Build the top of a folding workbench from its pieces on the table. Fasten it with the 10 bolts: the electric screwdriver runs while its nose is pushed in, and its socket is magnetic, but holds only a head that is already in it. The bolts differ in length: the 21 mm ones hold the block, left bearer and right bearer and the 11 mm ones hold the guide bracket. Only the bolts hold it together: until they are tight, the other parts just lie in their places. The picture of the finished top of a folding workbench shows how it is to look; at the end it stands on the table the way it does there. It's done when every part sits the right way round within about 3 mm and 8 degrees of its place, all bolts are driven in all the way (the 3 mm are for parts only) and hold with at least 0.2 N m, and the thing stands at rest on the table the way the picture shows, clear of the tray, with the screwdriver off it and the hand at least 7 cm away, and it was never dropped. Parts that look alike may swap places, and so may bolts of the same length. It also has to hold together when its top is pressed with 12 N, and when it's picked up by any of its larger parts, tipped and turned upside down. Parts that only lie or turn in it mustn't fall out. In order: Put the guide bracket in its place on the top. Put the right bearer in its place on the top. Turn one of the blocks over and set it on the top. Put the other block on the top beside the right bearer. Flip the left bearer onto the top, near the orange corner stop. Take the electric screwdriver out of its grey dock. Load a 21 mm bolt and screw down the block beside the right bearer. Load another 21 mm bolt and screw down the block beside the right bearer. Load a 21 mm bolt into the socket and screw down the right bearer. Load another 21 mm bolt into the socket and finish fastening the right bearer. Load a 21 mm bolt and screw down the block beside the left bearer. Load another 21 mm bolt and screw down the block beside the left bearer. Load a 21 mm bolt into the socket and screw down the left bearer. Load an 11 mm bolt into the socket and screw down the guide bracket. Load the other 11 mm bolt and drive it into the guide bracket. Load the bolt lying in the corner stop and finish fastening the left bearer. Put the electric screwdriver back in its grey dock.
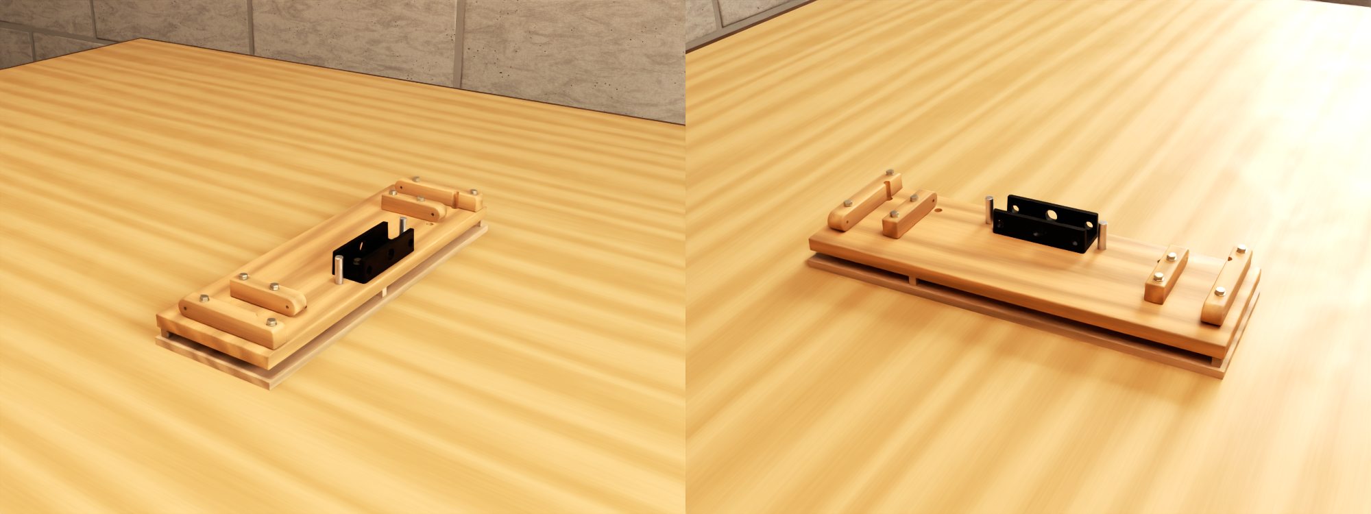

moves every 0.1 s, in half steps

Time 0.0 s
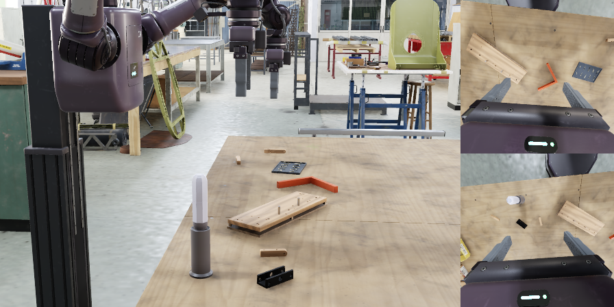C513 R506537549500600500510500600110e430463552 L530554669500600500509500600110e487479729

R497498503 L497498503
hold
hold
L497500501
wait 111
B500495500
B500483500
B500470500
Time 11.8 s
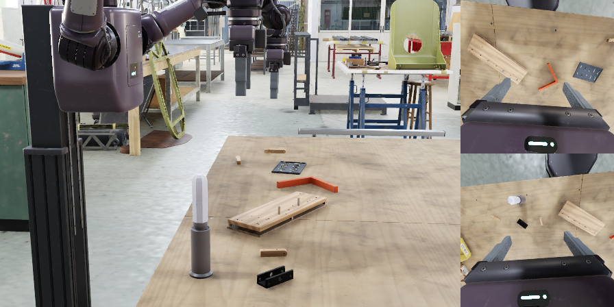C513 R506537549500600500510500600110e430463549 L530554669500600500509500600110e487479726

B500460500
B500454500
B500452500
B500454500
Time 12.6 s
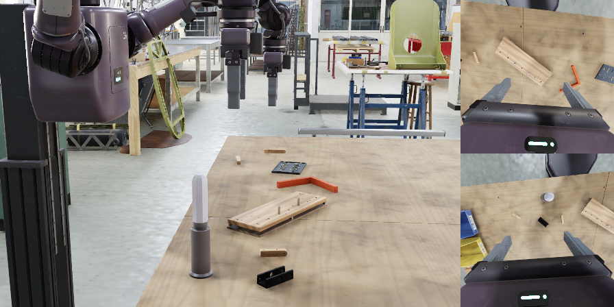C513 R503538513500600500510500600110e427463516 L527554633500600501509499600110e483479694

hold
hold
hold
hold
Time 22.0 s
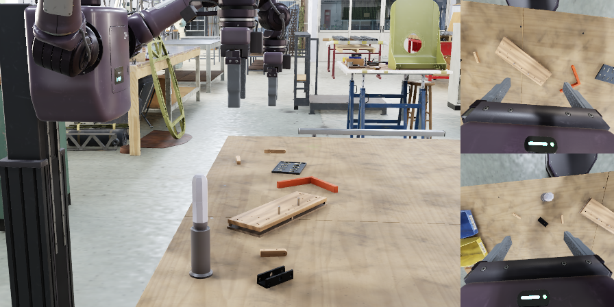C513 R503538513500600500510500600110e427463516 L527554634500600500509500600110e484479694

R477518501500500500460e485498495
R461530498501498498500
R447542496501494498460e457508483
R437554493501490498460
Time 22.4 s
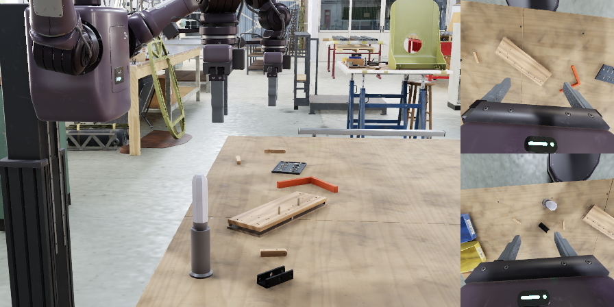C513 R493546512501600501506499600070e419464513 L527554634500600500509500600110e484479694

R429560493501486496462
R425566492503482497500
R426566490503480497500
R426566490502478494500
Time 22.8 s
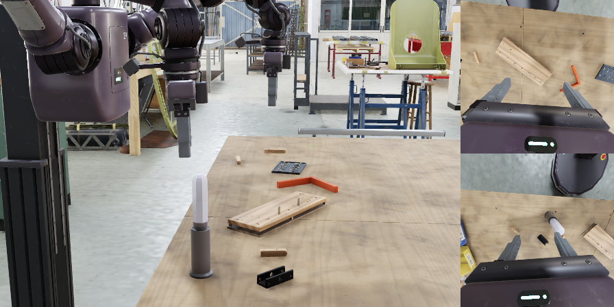C513 R477561510504600503492497600070e403476504 L527554634500600500509500600110e484479694

R425566492502476494500e431538487
R427566492502476494500
R430570489502478494500
R439574487502478494500
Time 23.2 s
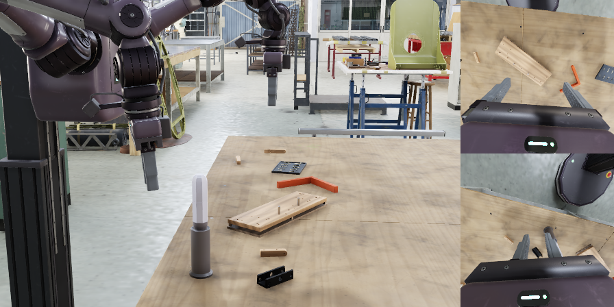C513 R462577508508599506474496596032e388481504 L527554634500600500509500600110e484479694

R453576483501480496500
R481570481501482496500
R513562479502482494500
R544546478500482494500
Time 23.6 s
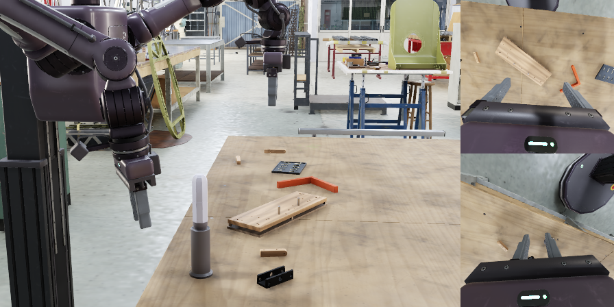C513 R461593503511599509459496591032e388483502 L527554634500600500509500600110e484479694

R572530478500480494500
R589518482500478494500
R595510483500478494500
R595504485500480492500
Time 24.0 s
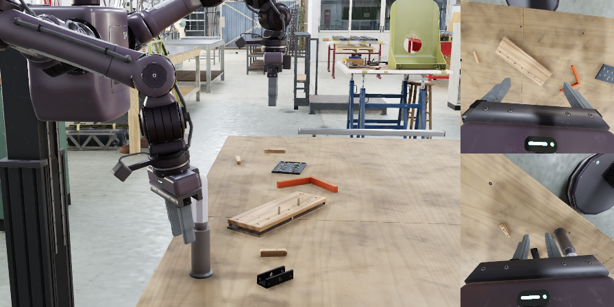C513 R482597498514598512444498583032e400500494 L527554634500600500509500600110e484479694

R588500487500484494500
R576498490499488496500e561640498
R560498495499492497500e561592506
R552494499499494497500e558542508
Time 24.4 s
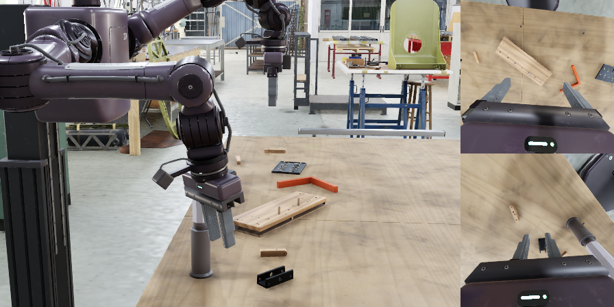C513 R498597496516598514437499578032e413525492 L527555634500600500509500600110e484479694

R547492498e554516508
R539494495e548504508
R528498498498500499500
R515498500
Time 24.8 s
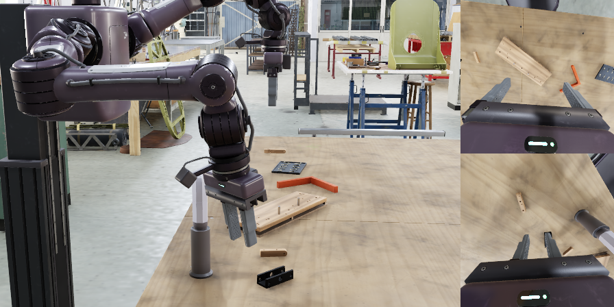C513 R506596495516598513437500577032e422527494 L527554634500600500509500600110e484479694

R502498501
hold
hold
hold
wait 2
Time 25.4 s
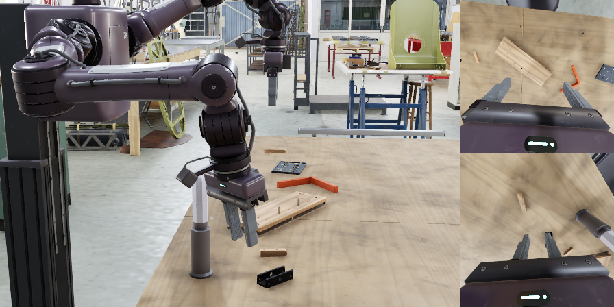C513 R506596494516598513437500577032e422527494 L527554634500600500509500600110e484479694

hold
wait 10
R499498502500498500517e506496500 L497500503500500500460
R511500504 L496504513500500500460e497498503
R529500509503496499500 L491510529500500500460e490486518
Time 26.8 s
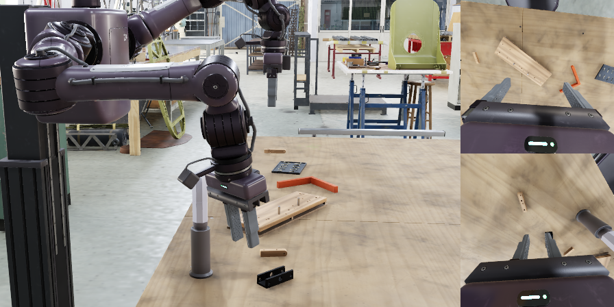C513 R507596494516598513436500577032e424526494 L527555635499600501509500600110e483479695

R545510524511486497500 L489520549498504499500e483482535
R555520538518476497500e576514525 L488530567498506499460e476486545
R559526552525466493500e588504533 L487534577498510499460
R559532560532460491500e597502547 L482536585496518499462
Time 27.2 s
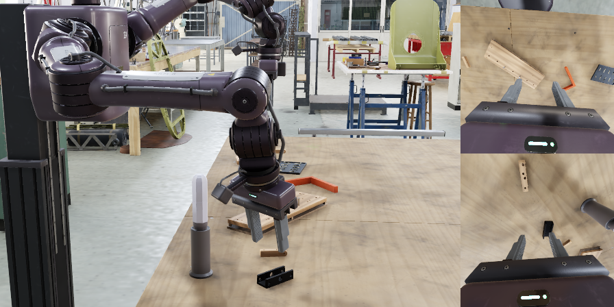C513 R520601502515594530423492564049e438528499 L525561648500600500514500599056e478476706

R545532558531462489500e592502549 L483532576496520501500e475518559
R533524548524470489500 L487526561497518501500
R522524543522474490500e586500568 L488520551498518499500
R521526540520478489500e588502582 L488520546496518499500
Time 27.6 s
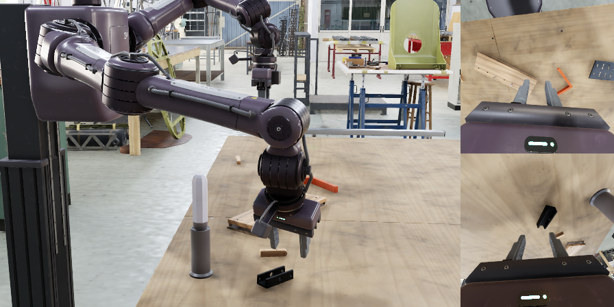C513 R528608513511584552409487540049e457528511 L522568662499600497529503596032e473479718

R525514533517482486500 L490516545496516499500
R522512532514484488500 L491516543498514499500
R515514532514484490500 L491516541498512499500
R511520533516484490500 L490516539499514497500
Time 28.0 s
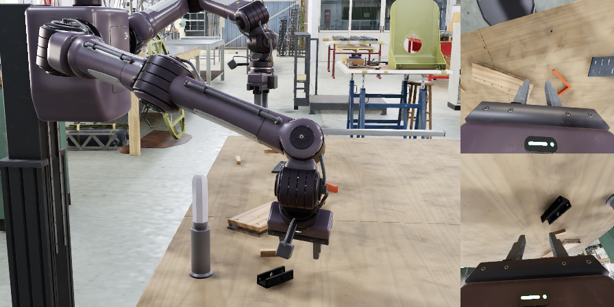C513 R535612520510577563404492525049e468530522 L521572672499600494540505592032e468483726

R517526541521482488500 L490522551499520497500
R523530553524480484500 L490530572496526499500e472536544
R520530556518484489500 L488534586494530498500
R513524546508494494500e497538522 L483536589495532496500e459548552
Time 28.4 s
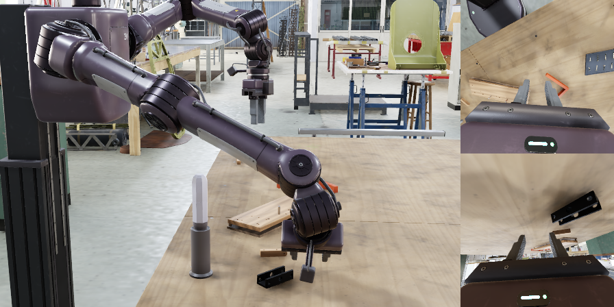C513 R540618530507565575400499510049e470541530 L519578686500600491556507582032e461490736

R506514529503500497500 L479536590495532496500
R499506510 L479538590495532496500e454552540
L481536588495534494500
L484536587495534494500e460548527
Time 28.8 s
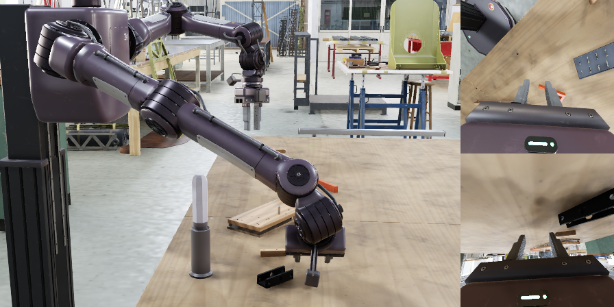C513 R542621533507564576400500509049e470543531 L515587706500599486576509565032e449502746

L484534587495534494500
L482538586495532494500e470538516
L482538586495532494500
L481538588496534492500
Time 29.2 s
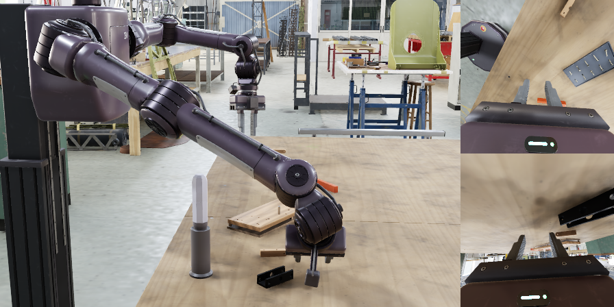C513 R542621533507564576400500510049e470543532 L512595726500598482590508544032e441511751

L486534588496534492500
L484534585496532492500
L482536585496530492500
L480538586498528493500e511512497
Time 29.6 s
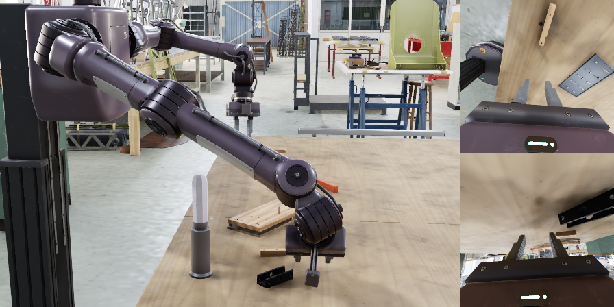C513 R542621533507564576400500510049e470543532 L509604746500597477598504520032e439514752

L480540584498524493500
R496496501 L483542581497518495500
L488542565499512496500
L490540545501508498500e535516490
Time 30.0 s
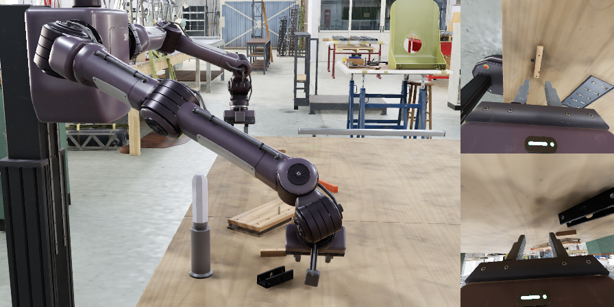C513 R542620533508564576400500510049e470543531 L506612762500597475600501506032e444515750

L492534527
L495528511
L497516503
L496506499
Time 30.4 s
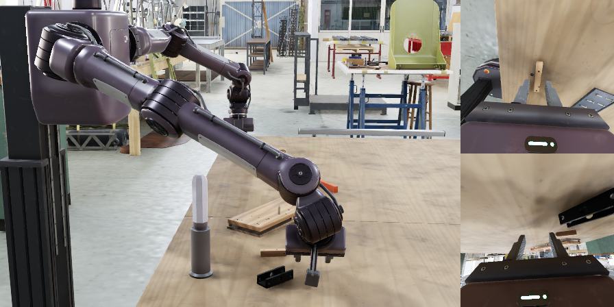C513 R542621533508564576400500510049e470542530 L505621768500597475600501504032e448518749

hold
hold
hold
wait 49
R494496498
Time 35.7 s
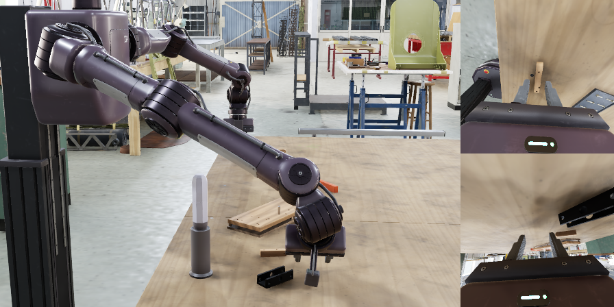C513 R542621533507564576400500510049e470543530 L505621768500597476600501504032e447518749

R486492491497506503500e494474473
R473488485489512507500
R466486481479522514500e466436427
R462486480468532522500
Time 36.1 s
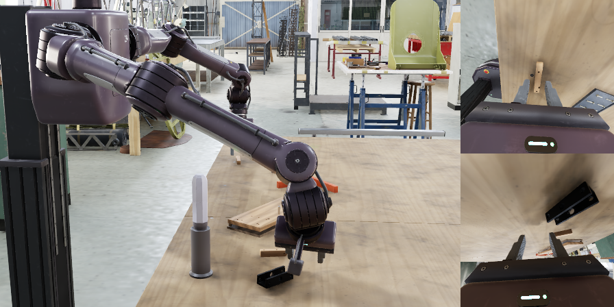C513 R538619531511571569402495520049e465532519 L505621768500597475600501504032e447518749

R459486477464538522500
R458486474462542522500
R458488472461548519500
R460490475460550515500
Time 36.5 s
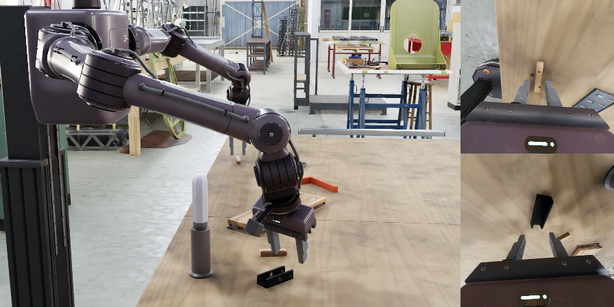C513 R528616524517591537419491558049e447526503 L505621768500597475600501504032e447518749

R463500478465544510500
R469508480473536506500
R477516487484524504500
R485522493493510502500
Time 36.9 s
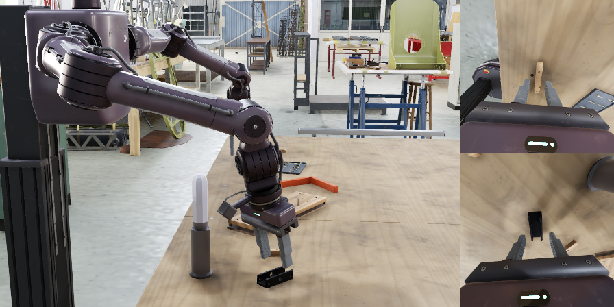C513 R522617521519597517435499576049e440525499 L505621768500597475600501504032e448518749

R492518498497504501500
R496506499
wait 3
R498500499
hold
hold
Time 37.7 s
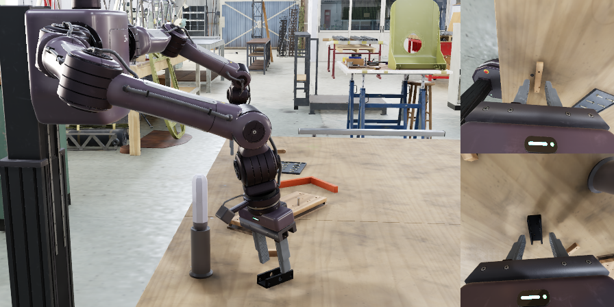C513 R522620521519597516436500577049e440526499 L505621768500597476600501504032e448518749

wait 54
R499502497
R499512497501500498500
R499520497
R497520495503502499500
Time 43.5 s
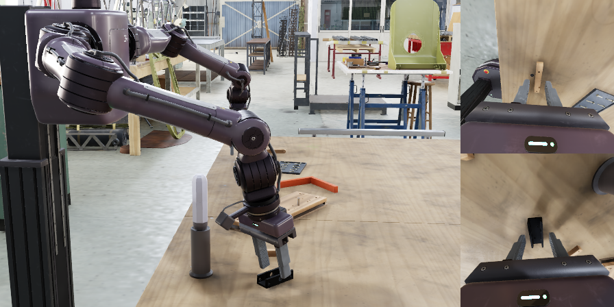C513 R522622521519597516436500577049e440527499 L505621768500597476600501504032e448518749

R499518497
R498514499
R496510499
hold
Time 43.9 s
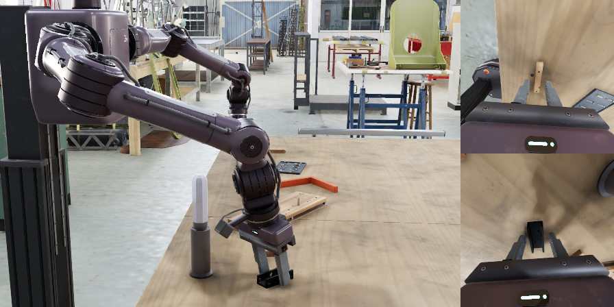C513 R521626520519597517437499578049e440528499 L505621768500597476600501504032e448518749

hold
R500498500500500500460
R500498500500500500460
R498498499500500500460
R498498499500500500460
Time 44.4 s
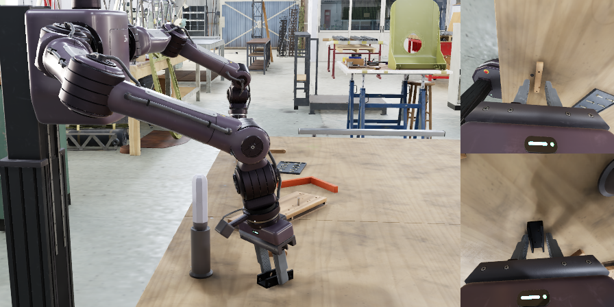C513 R522626520519597516437499577036e440528499 L505621768500597476600501504032e448518749

R498500499501500498470
hold
hold
hold
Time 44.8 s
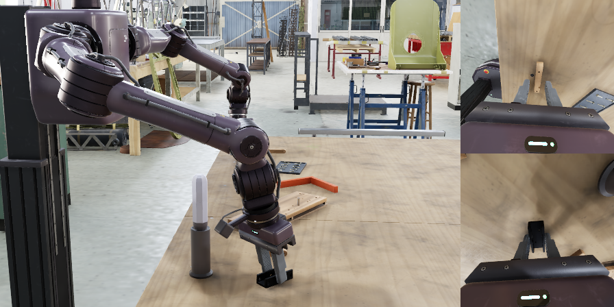C513 R522626520520597516437500578029e440528499 L505621768500597476600501504032e448518749

hold
R498500499500500500500
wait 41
R498494499 L498500499
R497480501 L500508500503500499500
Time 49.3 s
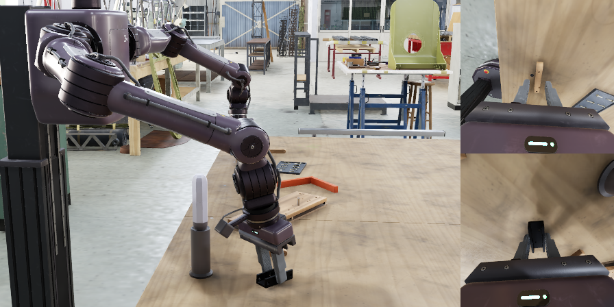C513 R522625520519597516437500577029e440528499 L505621768500597476600501504032e448518749

R500462508 L500516500
R503454530500498500500 L496516499
R506454554 L498512499503500499500e505512497
R511458574500496500500 L498510499
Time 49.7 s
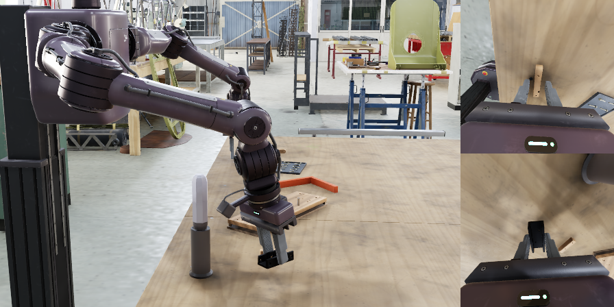C513 R523616527520597516436500577029e440525499 L506624768501597477600500504032e448520749

R512468590500494500500 L496508501500500500468
R512478596500494500500
R514480596500492500500
R510484595500492500500e554500535
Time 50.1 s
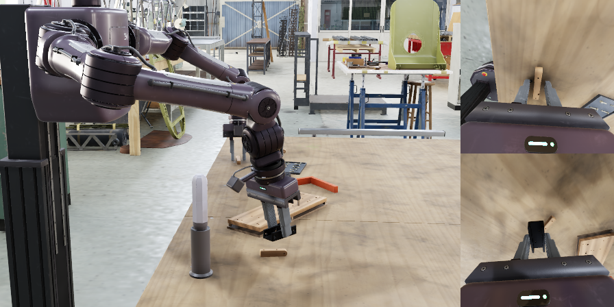C513 R526611548518597517432500574029e449526504 L506626768501597477600500504024e448520748

R512486598500492500500
R512486598500492500500
R512486598500494500500 L499498497
R510490597500494500500
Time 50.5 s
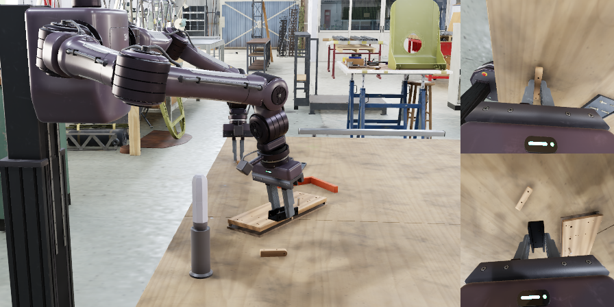C513 R530608570517597518428500570029e461526513 L506626768501597477600500504012e448521748

R510490595500492500500e553498558
R514488596500492500500
R516486597500494500500
R514490596501494498500
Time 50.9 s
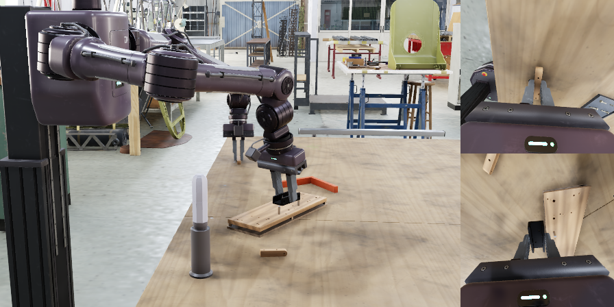C513 R534606592516597518425500566029e472526527 L506626768501597477600500504012e448522749

R512496591501494498500
R509504580500496500500
R505514564e523504561
R501524538 Le512496495
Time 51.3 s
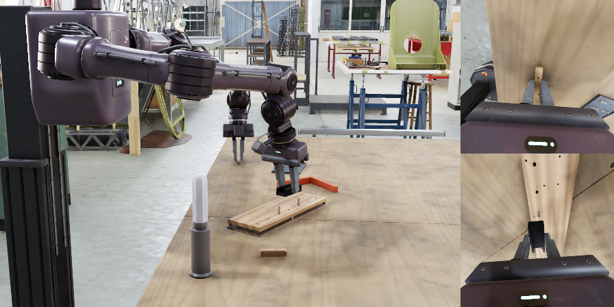C513 R536607609515597518423500563029e479527542 L506626768501597477600500504012e447522749

R499526516
R499524504
R496518499
hold
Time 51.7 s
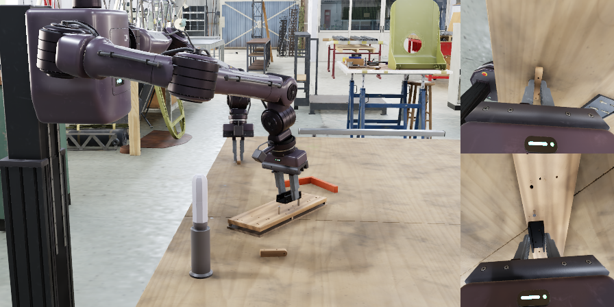C513 R537613613515597519423500563029e480529545 L506626768501597477600500504012e448521749

hold
hold
hold
hold
hold
R498498499
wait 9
R501500496500498500500
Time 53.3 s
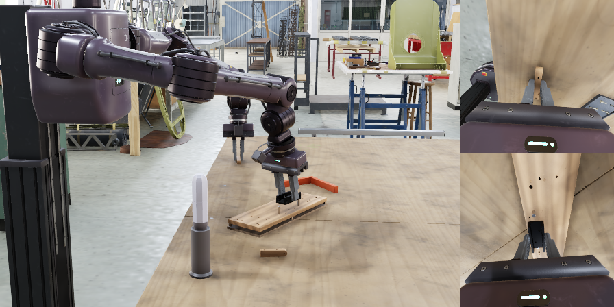C513 R537613613516597519423500563029e480529545 L506626768501597477600500504012e448521749

R504504495499496502500
R503506497499498504500
R499510497
R498514499
